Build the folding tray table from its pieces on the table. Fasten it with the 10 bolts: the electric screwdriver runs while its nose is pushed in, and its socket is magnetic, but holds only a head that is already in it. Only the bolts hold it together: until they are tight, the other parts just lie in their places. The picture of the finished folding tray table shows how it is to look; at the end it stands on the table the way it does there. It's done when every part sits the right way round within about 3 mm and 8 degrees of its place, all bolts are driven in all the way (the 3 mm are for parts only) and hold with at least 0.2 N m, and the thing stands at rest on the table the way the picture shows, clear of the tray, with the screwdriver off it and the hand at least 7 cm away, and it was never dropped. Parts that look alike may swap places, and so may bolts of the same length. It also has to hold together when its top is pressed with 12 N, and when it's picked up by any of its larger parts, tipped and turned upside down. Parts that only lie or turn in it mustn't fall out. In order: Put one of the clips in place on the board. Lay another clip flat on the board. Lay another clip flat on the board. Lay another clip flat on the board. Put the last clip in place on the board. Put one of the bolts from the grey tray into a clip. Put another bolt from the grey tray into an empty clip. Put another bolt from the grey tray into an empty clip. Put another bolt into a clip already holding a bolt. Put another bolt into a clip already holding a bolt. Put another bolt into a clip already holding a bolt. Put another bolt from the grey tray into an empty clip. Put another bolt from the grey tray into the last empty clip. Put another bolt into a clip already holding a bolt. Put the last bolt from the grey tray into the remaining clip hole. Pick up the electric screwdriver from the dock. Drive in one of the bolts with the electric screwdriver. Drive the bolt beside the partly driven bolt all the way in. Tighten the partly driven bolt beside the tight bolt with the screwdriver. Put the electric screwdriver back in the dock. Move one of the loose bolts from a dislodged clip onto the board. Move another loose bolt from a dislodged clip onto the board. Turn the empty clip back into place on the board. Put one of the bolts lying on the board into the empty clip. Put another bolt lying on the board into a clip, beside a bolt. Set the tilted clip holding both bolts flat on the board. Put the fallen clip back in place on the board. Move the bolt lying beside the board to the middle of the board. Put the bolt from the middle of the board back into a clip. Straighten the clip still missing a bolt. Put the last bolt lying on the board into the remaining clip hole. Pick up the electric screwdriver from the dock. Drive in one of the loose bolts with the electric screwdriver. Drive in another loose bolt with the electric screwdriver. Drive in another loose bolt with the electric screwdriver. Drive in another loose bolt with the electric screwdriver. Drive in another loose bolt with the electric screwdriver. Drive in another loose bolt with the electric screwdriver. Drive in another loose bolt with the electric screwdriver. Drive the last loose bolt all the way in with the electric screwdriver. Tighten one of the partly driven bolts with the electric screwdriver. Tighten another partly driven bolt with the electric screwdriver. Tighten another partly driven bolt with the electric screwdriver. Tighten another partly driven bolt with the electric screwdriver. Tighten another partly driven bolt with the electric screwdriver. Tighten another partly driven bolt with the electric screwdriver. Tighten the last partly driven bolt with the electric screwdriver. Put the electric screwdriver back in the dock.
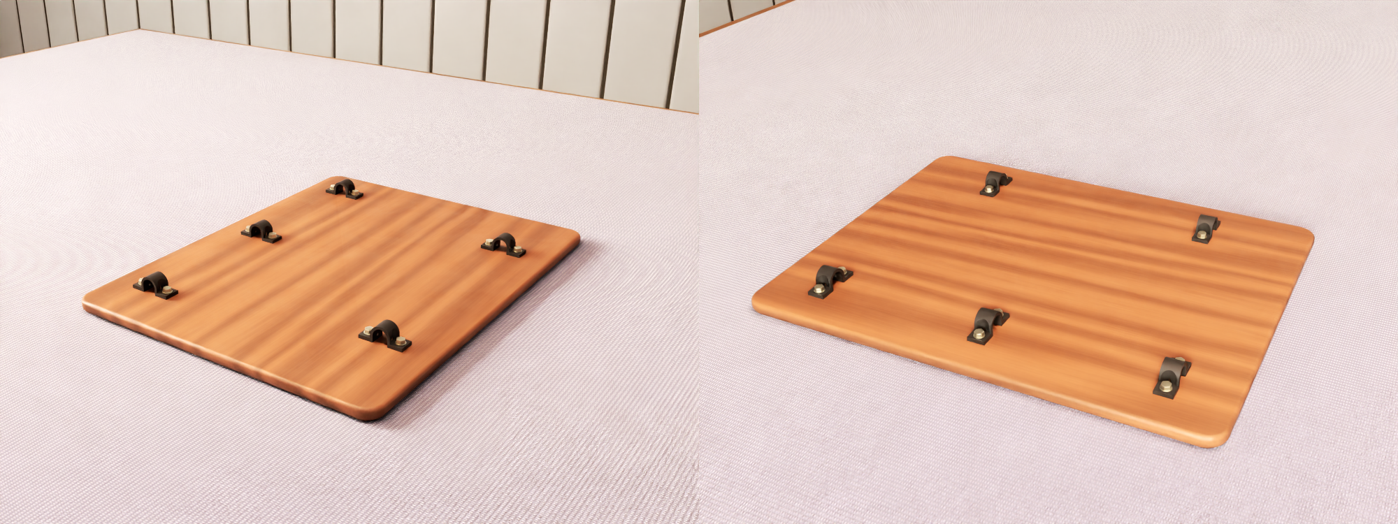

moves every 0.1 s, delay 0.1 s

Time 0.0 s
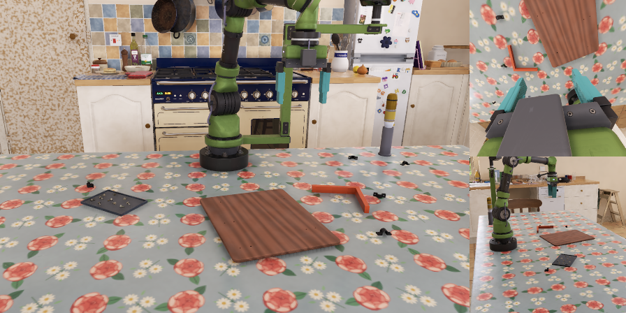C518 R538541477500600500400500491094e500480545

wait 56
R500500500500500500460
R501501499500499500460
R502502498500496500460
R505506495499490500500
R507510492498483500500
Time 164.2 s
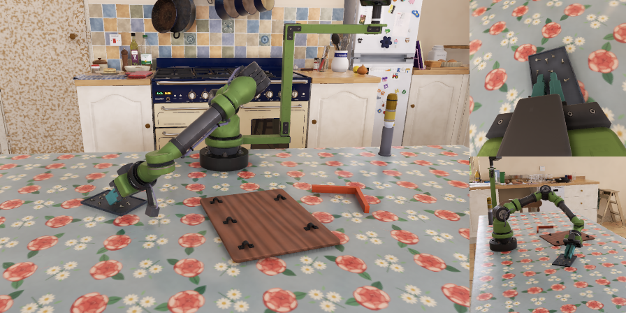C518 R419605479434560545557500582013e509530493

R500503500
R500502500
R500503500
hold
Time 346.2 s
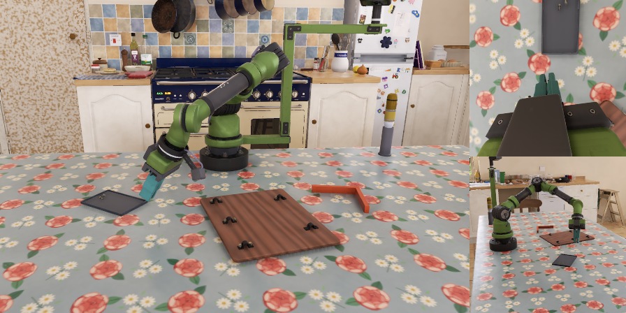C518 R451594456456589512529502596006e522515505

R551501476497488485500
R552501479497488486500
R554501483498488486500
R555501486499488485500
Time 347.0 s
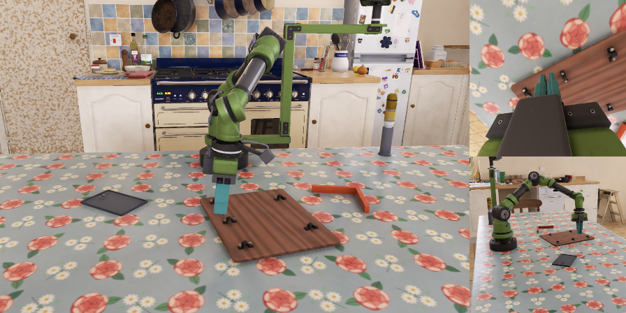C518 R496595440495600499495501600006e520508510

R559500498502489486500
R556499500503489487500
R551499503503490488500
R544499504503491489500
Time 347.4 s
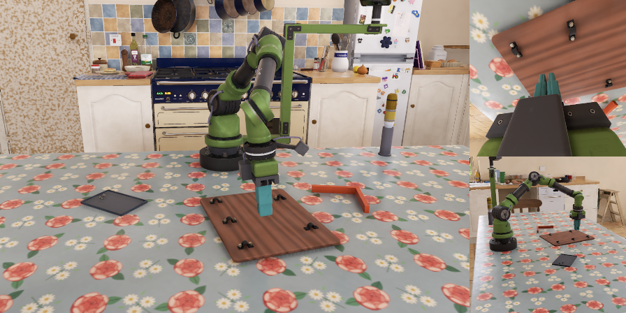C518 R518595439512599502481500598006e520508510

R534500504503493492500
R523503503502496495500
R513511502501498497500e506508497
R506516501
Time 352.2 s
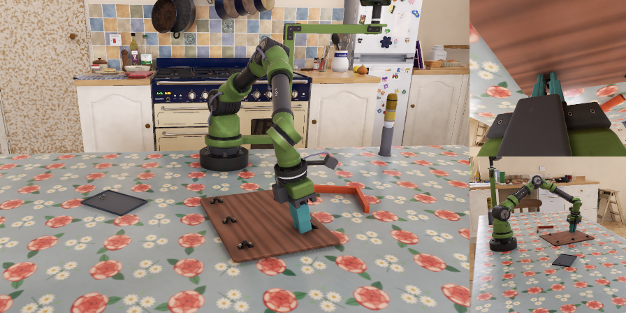C518 R537606442524597508470500595012e523514506

hold
hold
hold
hold
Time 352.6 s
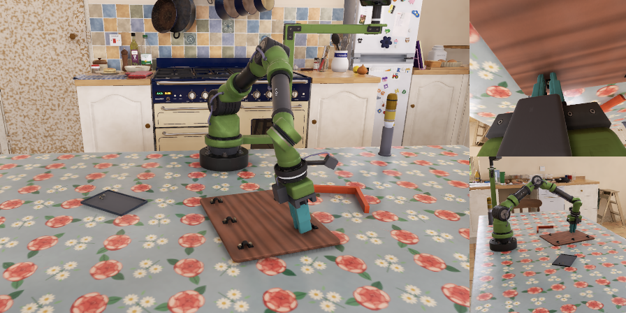C518 R537606442524597508470500595012e522514506

hold
hold
hold
hold
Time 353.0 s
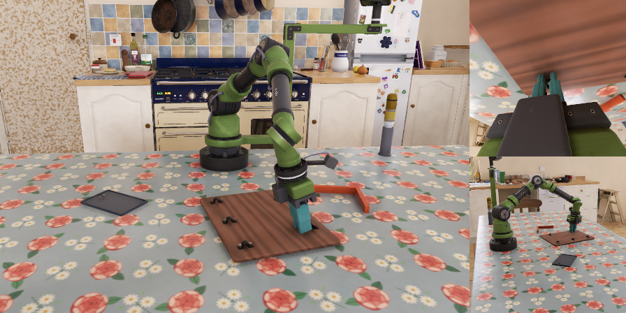C518 R537606442524597508470500595012e522514506

hold
hold
hold
hold
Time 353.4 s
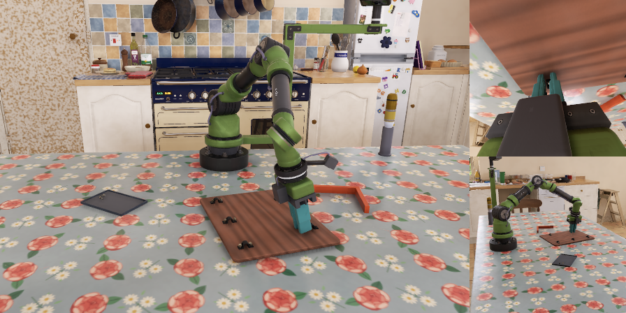C518 R537606442524597508470500595012e522514506

hold
hold
hold
hold
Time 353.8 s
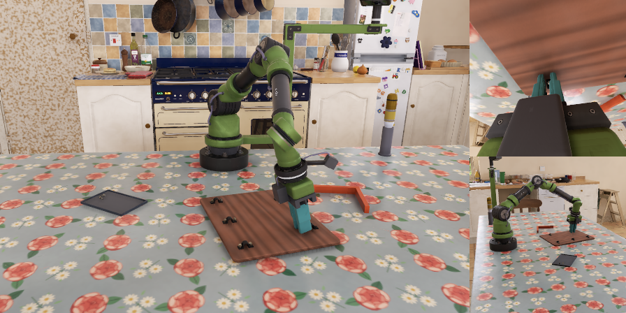C518 R537606442524597508470500595012e522514506

hold
hold
hold
hold
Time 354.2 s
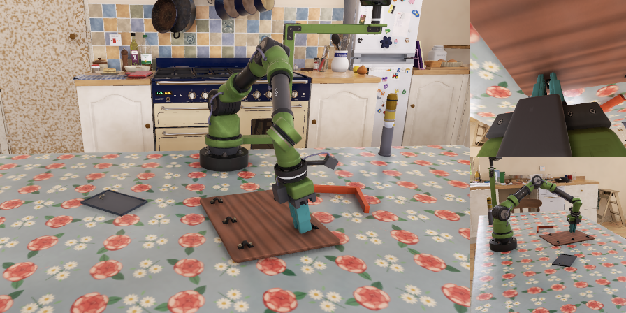C518 R537606442524597508470500595012e522514506

hold
hold
hold
hold
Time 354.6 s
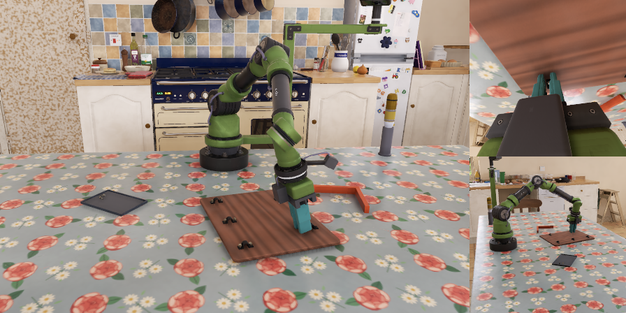C518 R537606442524597508470500595012e522514506

hold
hold
hold
hold
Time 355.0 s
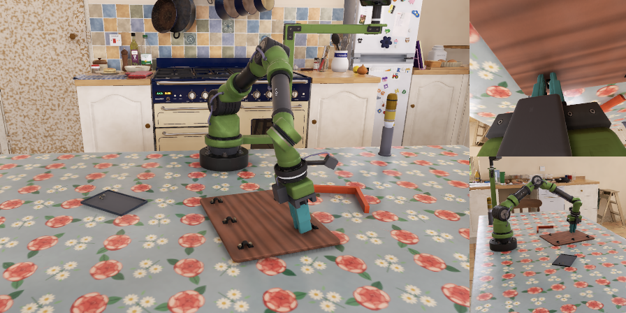C518 R537606442524597508470500595012e522514506

hold
hold
hold
hold
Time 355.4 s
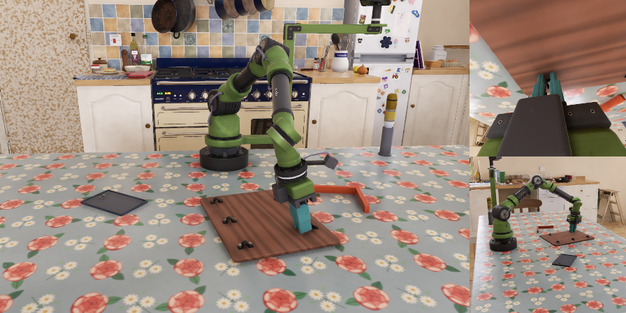C518 R537606442524597508470500595012e522514506

hold
hold
hold
hold
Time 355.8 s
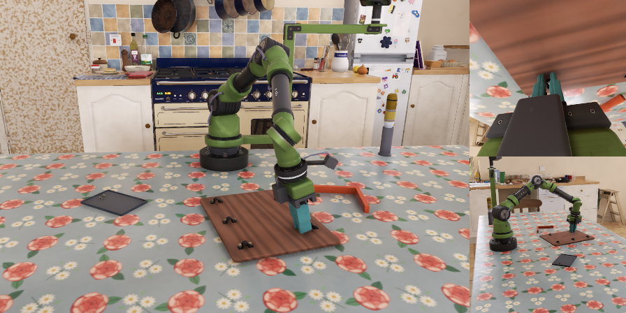C518 R537606442524597508470500595012e522514506

R499499501
R499495501
R499486500
R499477499
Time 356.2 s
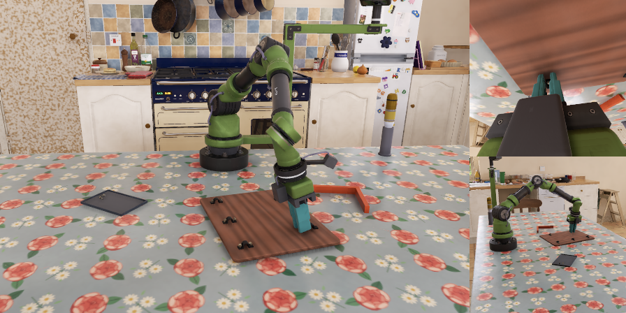C518 R537604442524597508470500595012e522513507

R495476498501504500500
R490481496502509500500
R479489495503517500500
R468496493505526500500
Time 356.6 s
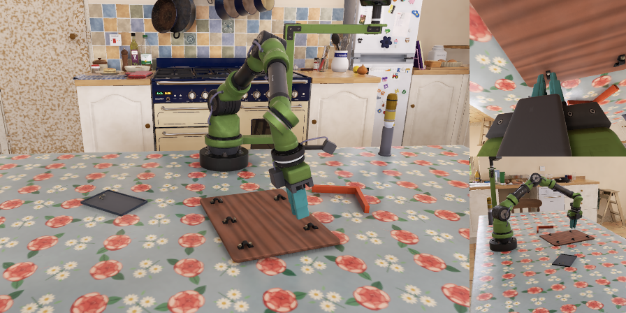C518 R535596441525597508476499597012e520510508

R458500493507534500500
R452501495508539500500
R449500496509542500500
R448500497509542500500
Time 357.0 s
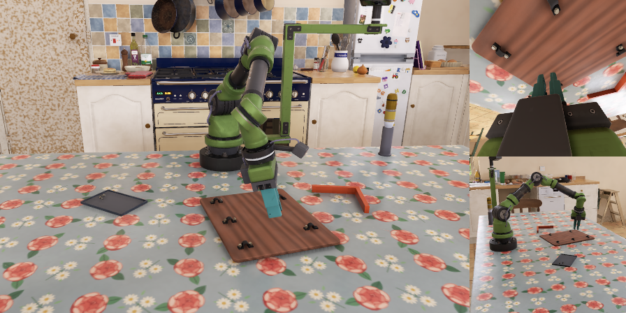C518 R518595439528596504522490597012e514508507

R448500499509542499500
R449499500509543499500
R449499502510543498500
R449500504510543498500
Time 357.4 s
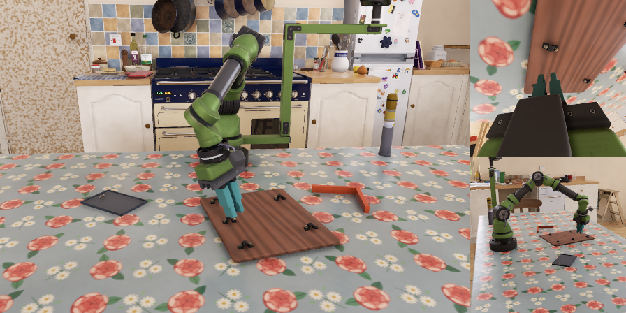C518 R494595439530595498579476557012e504507504

R449501507510542497500
R450501510510542497500
R452500512510542497500
R453499515510542496500
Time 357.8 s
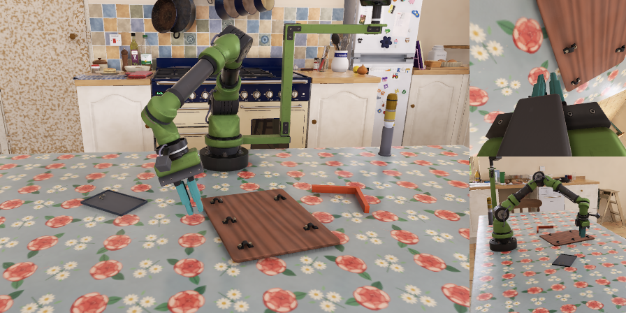C518 R472595443532594492595468496012e495507503

R453499516510542496500
R454500517510543495500
R455501519510543495500
R456502522510542494500
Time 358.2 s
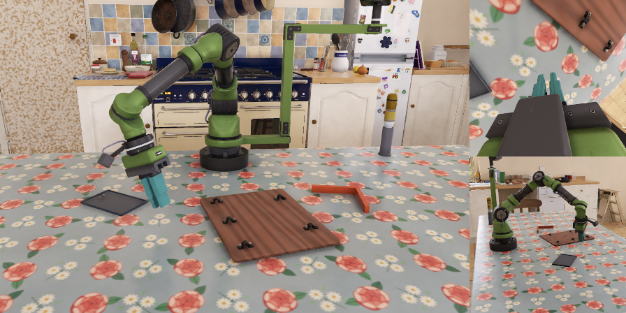C518 R452595450532594485570466437012e486506503

R457501524509542493500
R458500527509542493500
R459500528509542493500
R461500529509542492500
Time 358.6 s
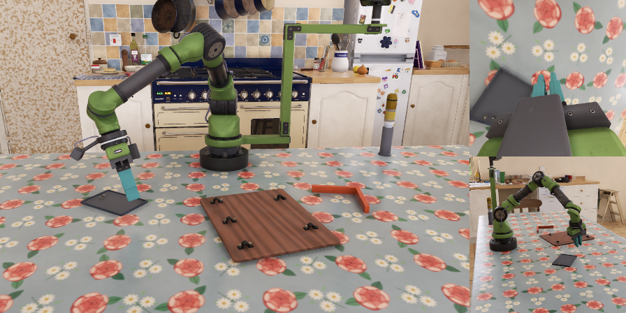C518 R434595461530593479515473405012e477506505

R463500530509541491500
R464499530509541491500e481502504
R466499531508540491500
R470499530507537491500
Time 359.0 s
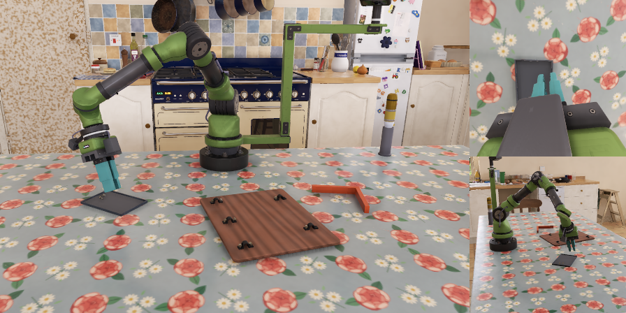C518 R419595474528592472455487412012e469506507

R476501526506530493500
R484503518504521495500
R491510511502513497500
R496518505501506498500
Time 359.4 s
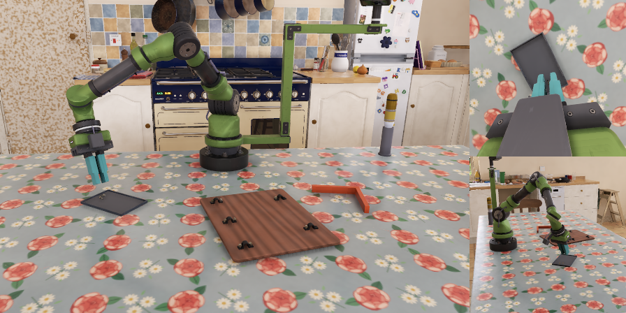C518 R410596484525592468423499436012e463507509

R499520501501502499500
R500515500
R500508500
hold
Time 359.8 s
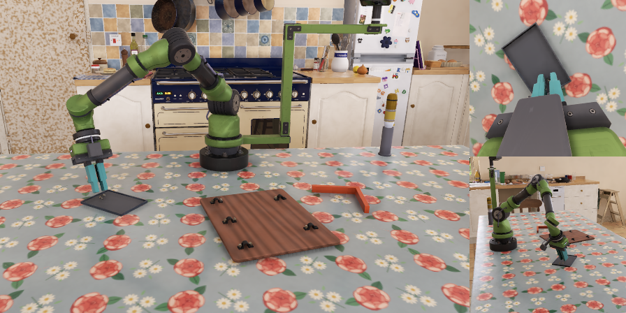C518 R409603485525591468421500439012e461510507

hold
hold
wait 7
R500502499
R501504499
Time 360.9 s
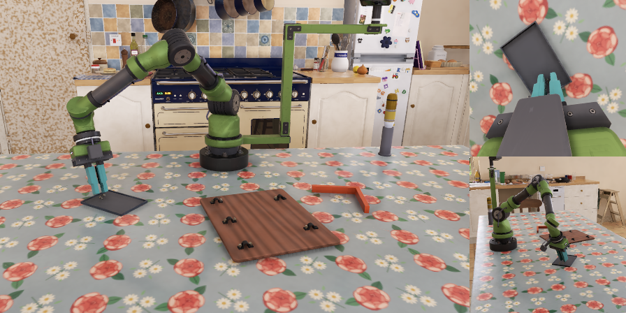C518 R409604485525592468421500439012e461510507

R501506500
R501506500
R500506500
R500504500
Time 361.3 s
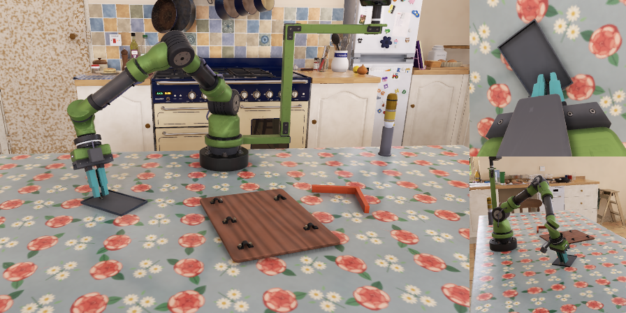C518 R410606484525592468421500439012e461511507

R500503500
R500503500
hold
R500503500
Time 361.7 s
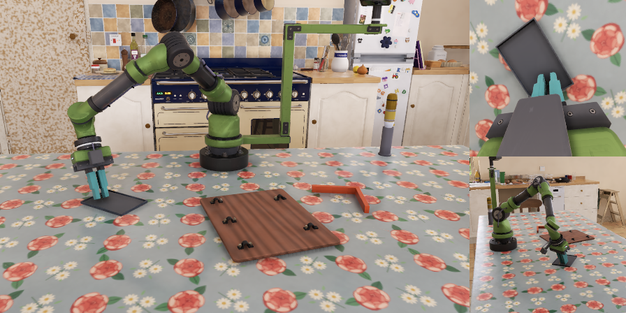C518 R410607484525592468421500439012e460512506

R500504500
R500500500
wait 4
R500500500500500500488
hold
hold
hold
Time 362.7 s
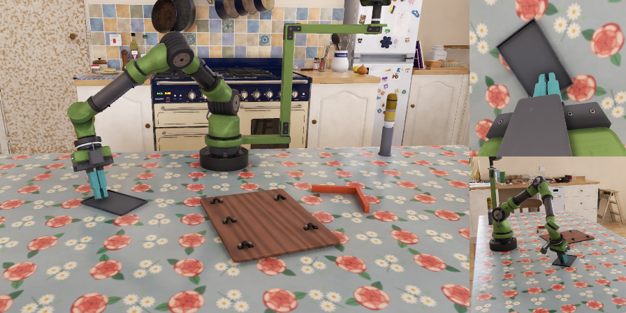C518 R410607484525592468421500439006e460512506

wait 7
R500499500
R500497500499500500500
R500495500
R501494499
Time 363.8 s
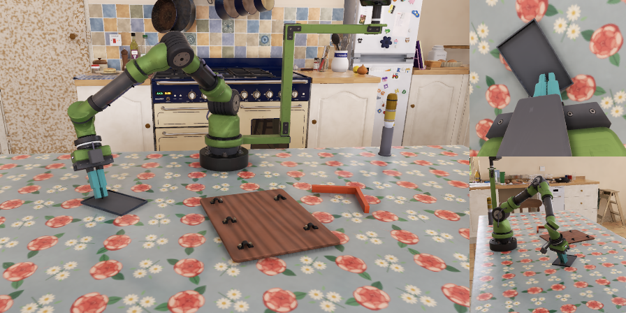C518 R410606484525591468421500439006e461511507

R501495498
R500497497
R500500497
R500503497
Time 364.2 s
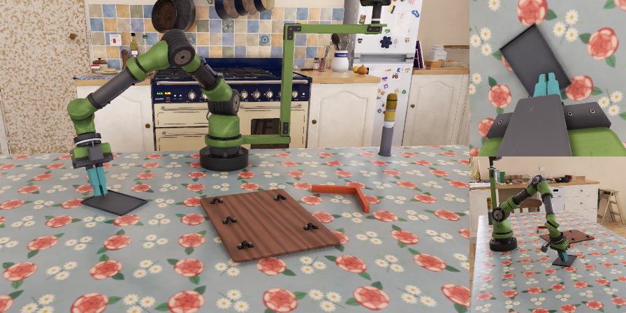C518 R410604483525591468421500439006e461510507

R500504497
R500503499
R500502500
R500502500
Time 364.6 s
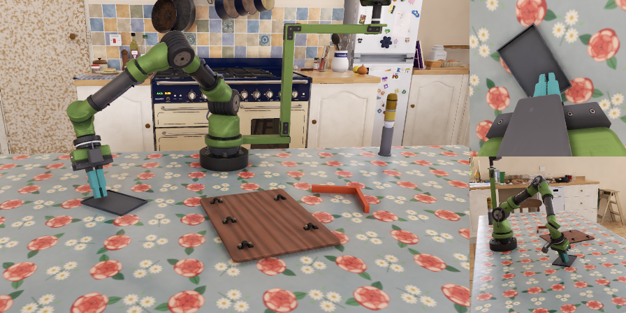C518 R410606483525591468421500439006e461511506

R500502499
R500502500
R500502500
R500502500
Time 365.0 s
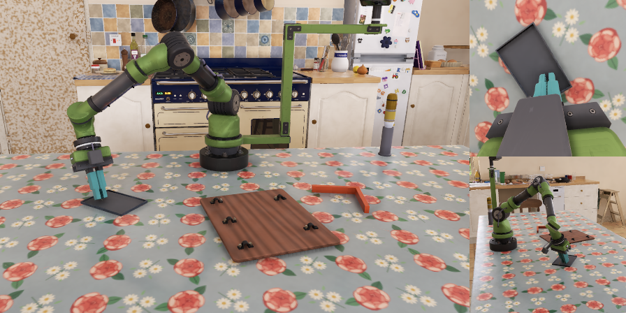C518 R410607483525591468421500439006e461512506

R500501500500500500514
R500500500500500500506
hold
hold
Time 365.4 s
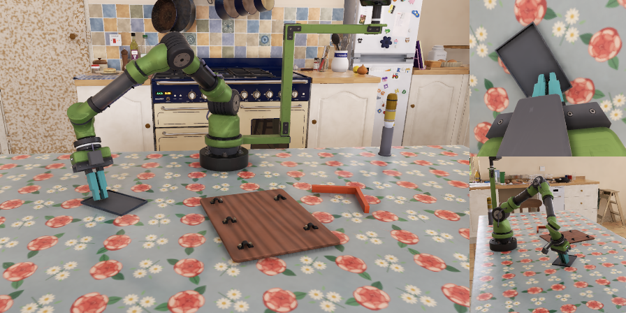C518 R410607483525591467421500439017e461512506

hold
hold
hold
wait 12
R500498500
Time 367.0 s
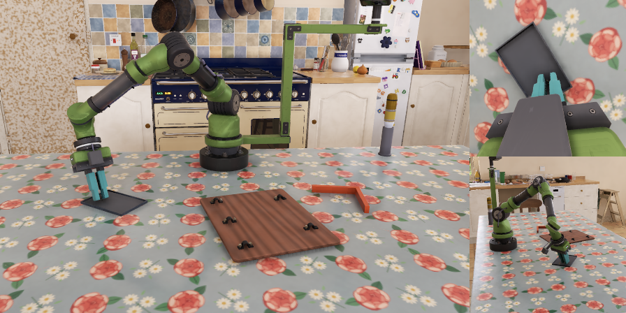C518 R410607483525591468421500439012e461512506

R501496500
R501492500500497500500
R501490500500492500500
R501492501500483500500
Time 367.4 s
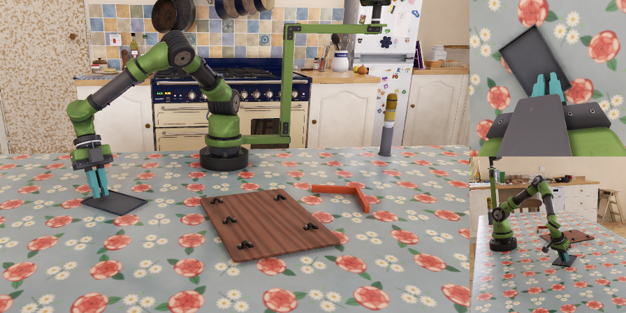C518 R410604483526591468423500436012e461511507

R502496502500477500500
R501498502500479500500
R501499501500486500500
hold
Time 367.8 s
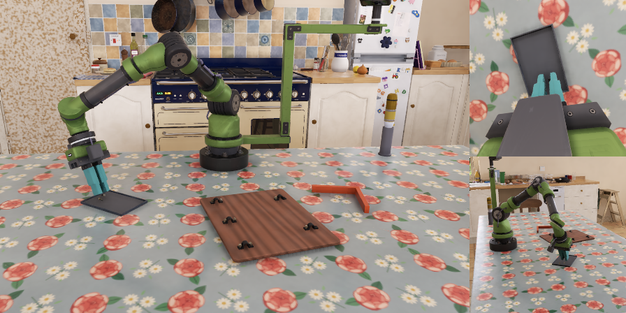C518 R411603483534591478445500416012e458512507

R500500500500498500500
hold
hold
hold
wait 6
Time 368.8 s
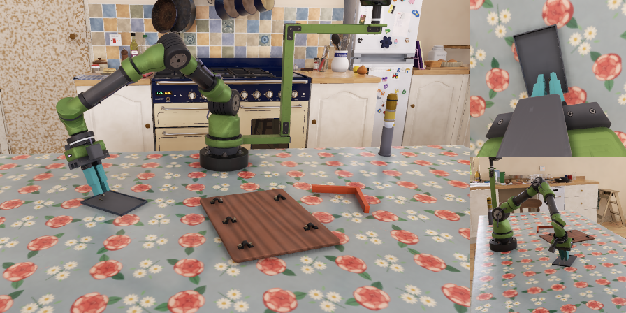C518 R411603483534591478447500415012e458513507

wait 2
R500501500498500497500
R500501501496500493500
R499502501494501489500
R499502500492501488500
R499502500492500487500
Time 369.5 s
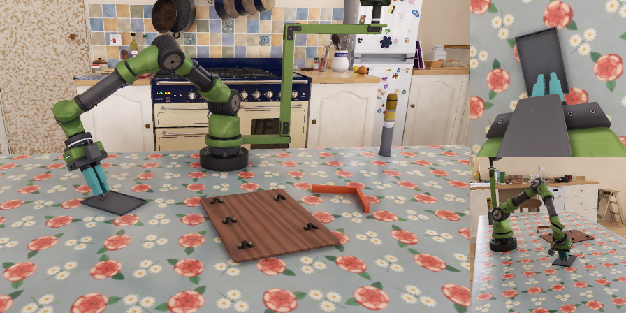C518 R410603483544585472446500416012e450515510

R499502500492500487500
R499502501492501488500
R499502501492501488500
R499502500493500488500
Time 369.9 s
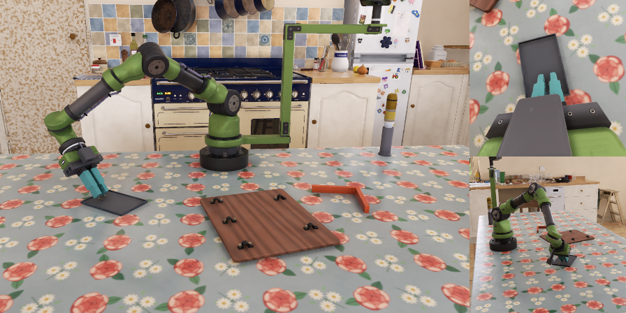C518 R410604484558572462446500416012e439520516

R499502500494500490500
R500501500496501493500
R500501500
R500502500499500499500
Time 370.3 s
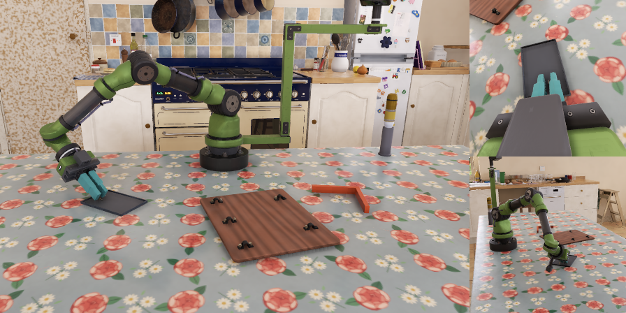C518 R410605484567561456445500416012e434524520

R500503500
R500503501
R500502500
R500503500
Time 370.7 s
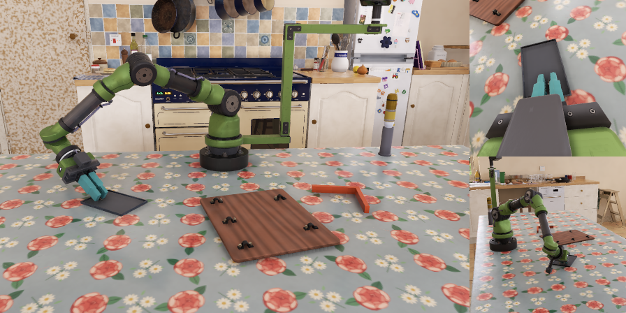C518 R410605484567560456445500416012e433525520

R500500500
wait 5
R500500500500500500488
hold
hold
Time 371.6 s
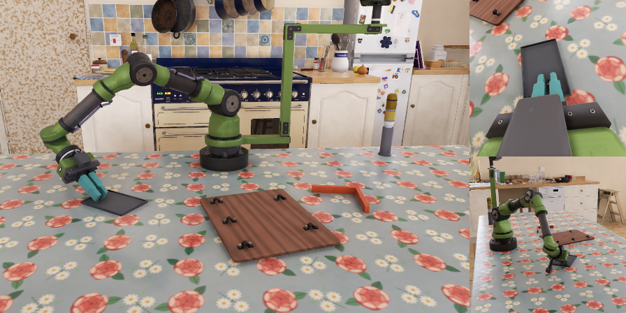C518 R410605484567560456445500416012e433525520

hold
hold
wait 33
R500499500
R500496500
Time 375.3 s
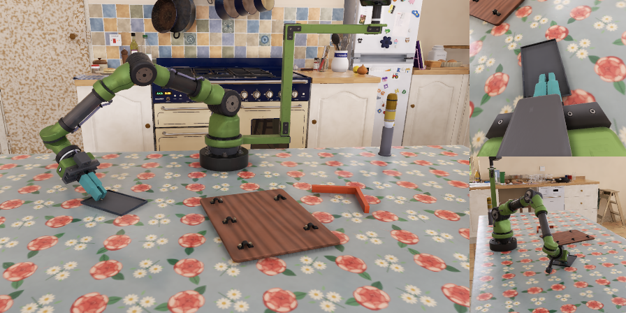C518 R410605484567560456445500416006e433525520

R500491500
R501480500
R502472499
R505474496501498501500
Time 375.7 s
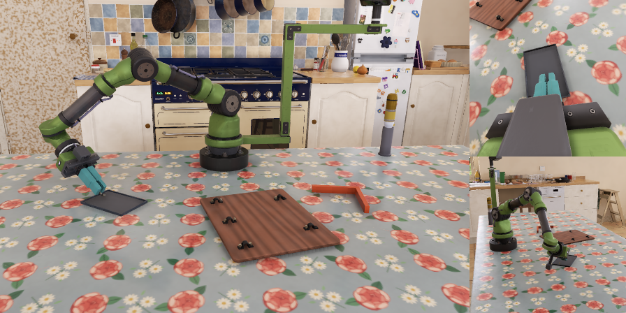C518 R410598484567560456445500416006e435520521

R509481491502497502500
R515490483504495503500
R522497476506493505500
R531501470508491507500
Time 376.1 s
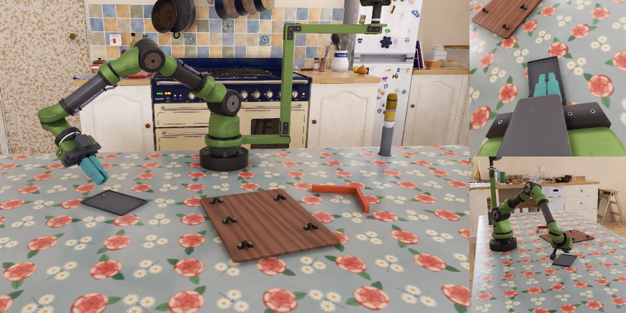C518 R416593477567566465451502413006e442515517

R536502468508490509500
R538502468508489510500
R538503469507490510500
R540503471506490510500
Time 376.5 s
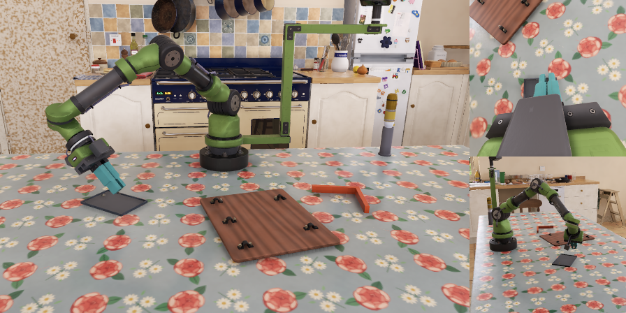C518 R430593465562576481463507407006e453513510

R543502473506490510500
R545501475505490510500
R546501476504491511500
R546501478504491511500
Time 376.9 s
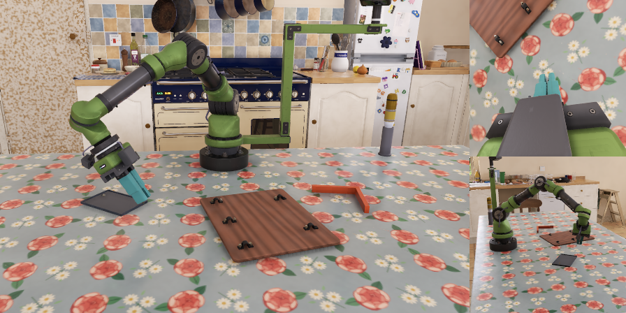C518 R451594452549587497477510403006e473511502

R546501481504491511500
R546501483503491511500
R547500485502491511500
R547501487501491511500
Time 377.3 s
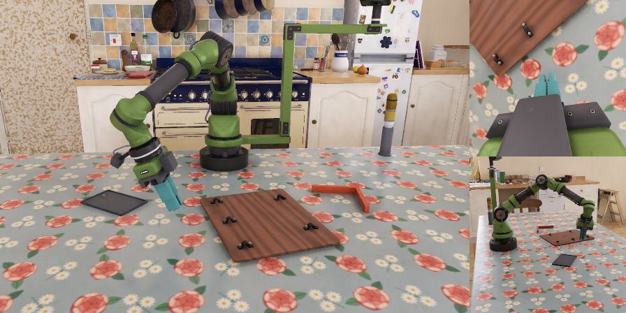C518 R470595444534594508488512401006e490511500

R548501488500491511500
R550501490500491511500
R551500493499491512500
R551500495498491511500
